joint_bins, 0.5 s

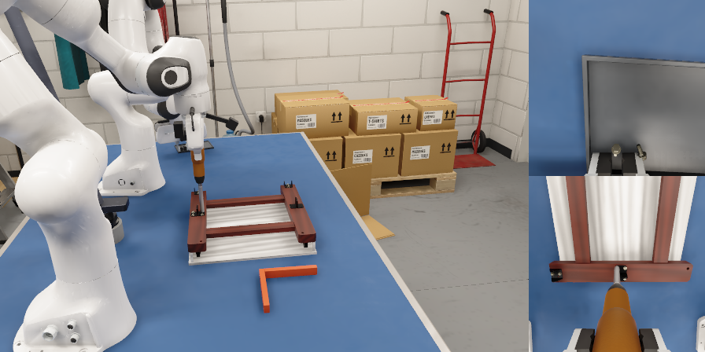R joints 0 -26 62 149 29 49 38, 268 1 228, 2 -2 -100, 0 -100 2, 35. L joints -87 20 6 159 -47 3 -108, 178 684 15, 0 0 -100, 96 28 0, 8. Camera 319 -1138 618, 9 92 -38, 99 -11 -3

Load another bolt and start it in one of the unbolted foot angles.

128 127 127 127 127 130 128 0 127 128 129 128 128 128 128 29
